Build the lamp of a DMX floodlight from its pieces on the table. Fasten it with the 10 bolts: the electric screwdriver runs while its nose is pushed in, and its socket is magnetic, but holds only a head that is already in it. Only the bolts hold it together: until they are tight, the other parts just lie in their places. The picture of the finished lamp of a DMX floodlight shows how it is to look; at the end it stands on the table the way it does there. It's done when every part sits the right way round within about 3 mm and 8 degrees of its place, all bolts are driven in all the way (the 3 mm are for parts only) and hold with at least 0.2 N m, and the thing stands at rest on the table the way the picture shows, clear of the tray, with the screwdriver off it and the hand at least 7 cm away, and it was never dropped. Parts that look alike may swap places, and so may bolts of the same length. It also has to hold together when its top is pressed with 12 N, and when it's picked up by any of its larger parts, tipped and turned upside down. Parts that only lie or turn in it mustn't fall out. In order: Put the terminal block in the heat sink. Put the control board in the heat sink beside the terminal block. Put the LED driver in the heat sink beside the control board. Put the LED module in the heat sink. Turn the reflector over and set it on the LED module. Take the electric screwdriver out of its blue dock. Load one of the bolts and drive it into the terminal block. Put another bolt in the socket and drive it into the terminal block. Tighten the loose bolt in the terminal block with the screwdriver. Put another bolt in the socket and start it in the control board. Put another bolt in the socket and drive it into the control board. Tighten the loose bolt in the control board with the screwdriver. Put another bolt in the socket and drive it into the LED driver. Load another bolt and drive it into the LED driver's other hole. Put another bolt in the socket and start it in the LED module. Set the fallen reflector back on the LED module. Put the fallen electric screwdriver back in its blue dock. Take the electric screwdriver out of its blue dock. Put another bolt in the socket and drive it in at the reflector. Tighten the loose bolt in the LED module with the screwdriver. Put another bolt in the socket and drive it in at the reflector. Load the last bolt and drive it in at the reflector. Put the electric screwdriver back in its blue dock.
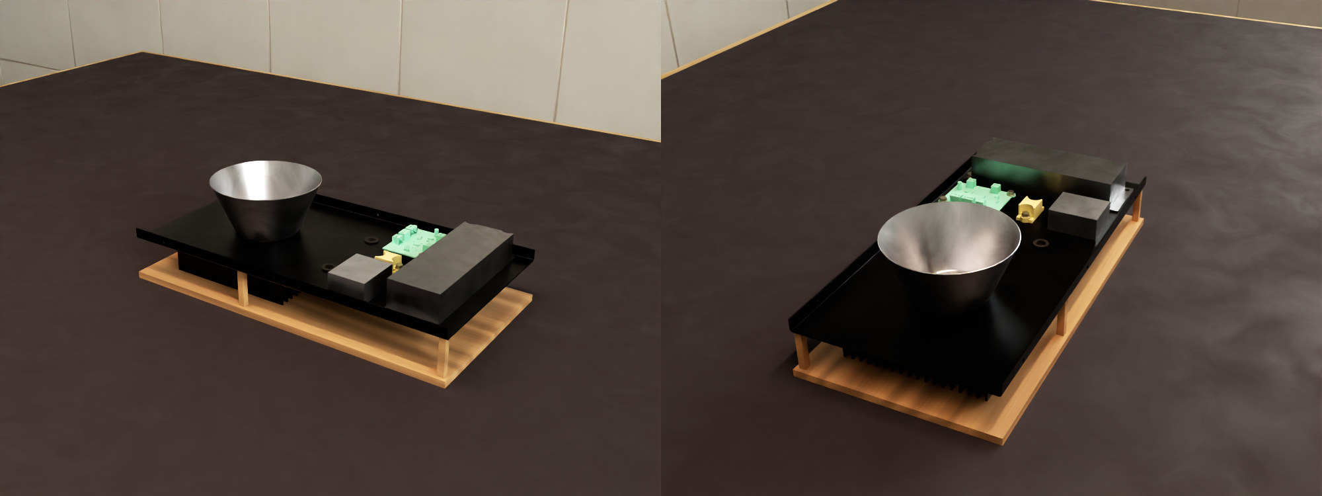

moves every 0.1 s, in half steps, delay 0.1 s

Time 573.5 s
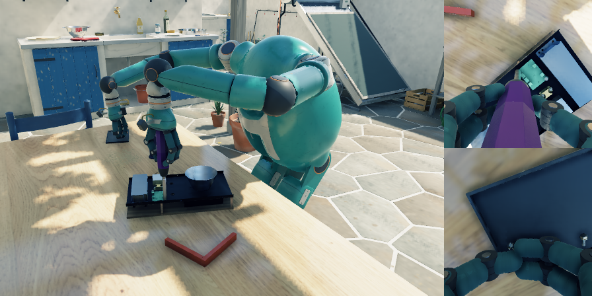C523 R391644610515599497506502600000t500495628i512505630m488505630e437568660 L460603473500600498416501554022t500519645i512479646m488481646e532554457

R506466487492494497500
R513450465480486494500 L501512498i500514495m500510497
R523446443469476489500
R529452426460470488500
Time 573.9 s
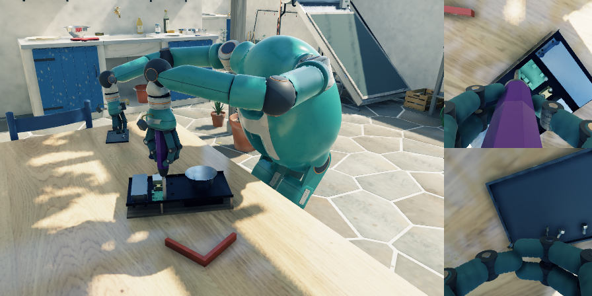C523 R392636607517598491501509600000t500495628i512505630m488505630e437565662 L460603473500600498416501554023t500519645i512479646m488481646e532554457

R533460416453466488500 Lt500484494
R532464414449466491500
R534468412448468492500 L500512500
R536474411446470496500
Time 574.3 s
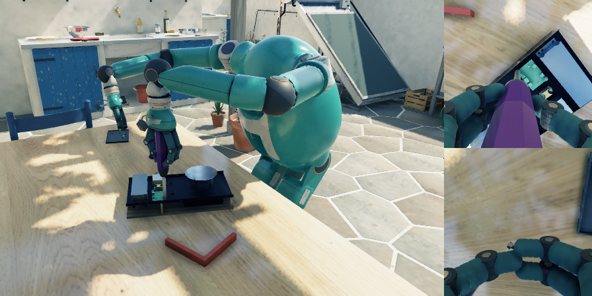C523 R400627589530589466480541589000t500495628i512505630m488505630e437568660 L460603472500600498416501554022t500519645i512479646m488481646e532554457

R537480410444470497500
R537486407443472499500e503546478
R537490407443476503500
R538494405442480505500
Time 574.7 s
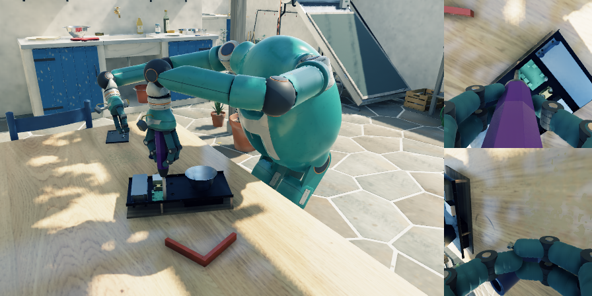C523 R408621570542569441465572559000t500495628i512505630m488505630e437577656 L460603473500600498416501554022t500519645i512479646m488481646e532554457

R538498405441482507500
R537502403441484507500
R537502403440486508500m500498499
R540504402440490511500
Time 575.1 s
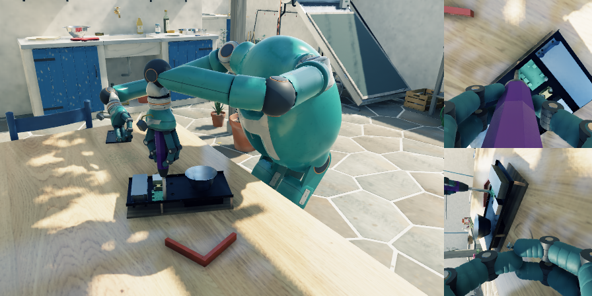C523 R417620549550541424455588518000t500495628i512505630m488505630e439591648 L460603473500600498416501554022t500519645i512479646m488481646e532554457

R538504405442494512500
R536506411446496510500
R529504426454498508500
R518502450470500506500e521522454
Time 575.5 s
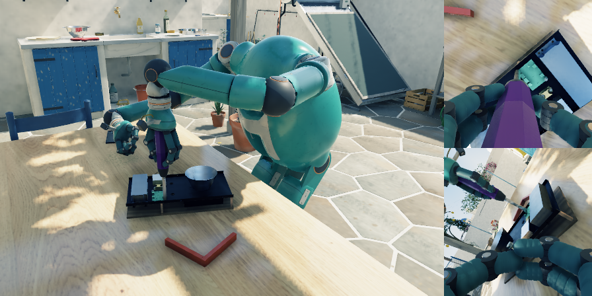C523 R425619529553510416449583478000t500495628i512505629m488504630e446607632 L460603473500600498416501554022t500519645i512479646m488481646e532554457

R510500473483502503500
R504500491493502503500
R501502498 L503512499
R498500499 Li500514496
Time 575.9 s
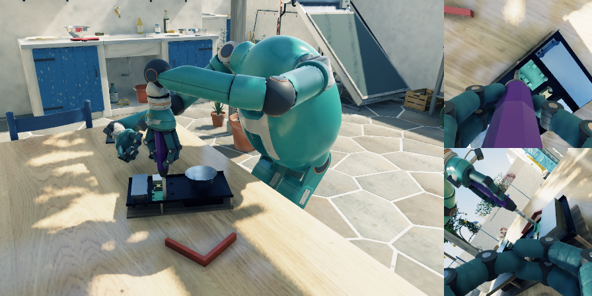C523 R428619522552498415447577465000t500495628i512505629m488504630e449610625 L460603473500600498416501554022t500519645i512479646m488481646e532554457

hold
hold
hold
hold
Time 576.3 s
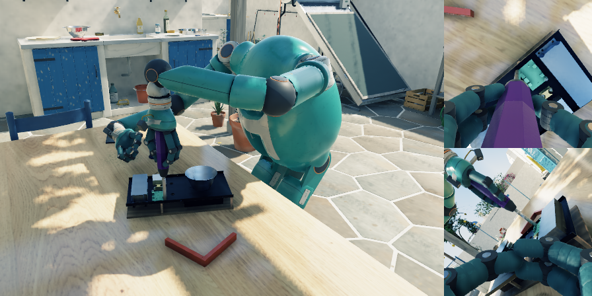C523 R428619522552498415446577465000t500495628i512505629m488504630e449610625 L460603472499600498416501554022t500519645i512479646m488481646e532554457

hold
hold
hold
hold
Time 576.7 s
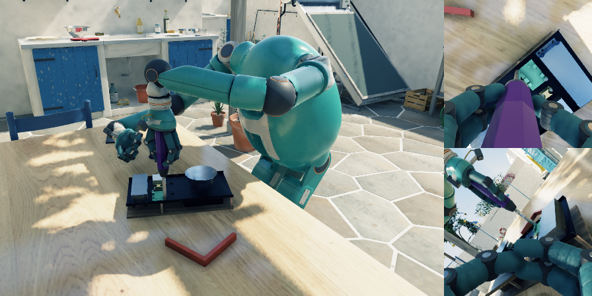C523 R428619522552498415446577466000t500495628i512505629m488504630e449610625 L460603472499600498416501554022t500519645i512479646m488481646e532554457

hold
hold
hold
hold
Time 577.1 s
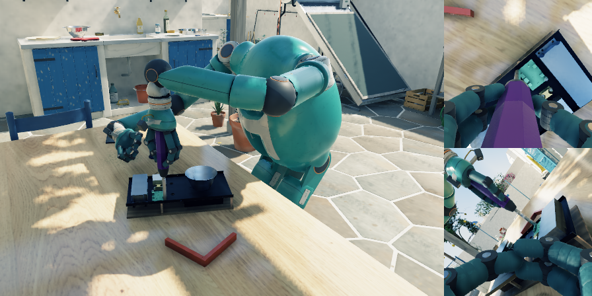C523 R428619522552498415446577466000t500495628i512505629m488504630e449610625 L460603472499600498416501554022t500519645i512479646m488481646e532554457

hold
hold
hold
hold
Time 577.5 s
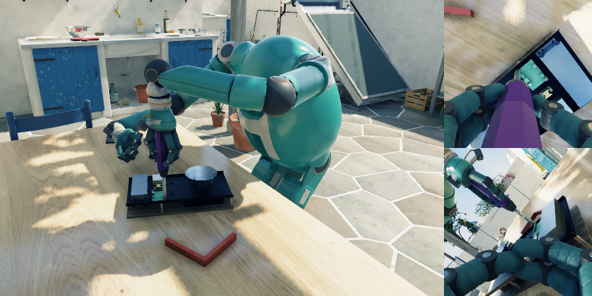C523 R428619522552498415446577466000t500495628i512505629m488504630e449610625 L460603472499600498416501554022t500519645i512479646m488481646e532554457

hold
hold
hold
Lm500511496
